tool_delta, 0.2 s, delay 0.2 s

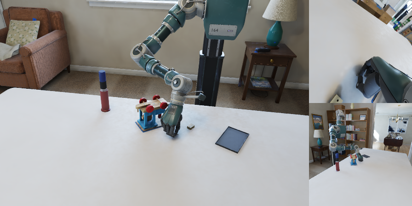R 100 665 850, 10 99 6, -54 11 -84, 0, tips 18 40 107, 19 53 108, 6 44 74, -10 40 66, -21 39 59. Base. Camera 662, 1 51 86, 100 -1 0

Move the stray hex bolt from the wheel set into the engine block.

R500500500t500501499i500499500m500500496r500500496l501501497 B500500500
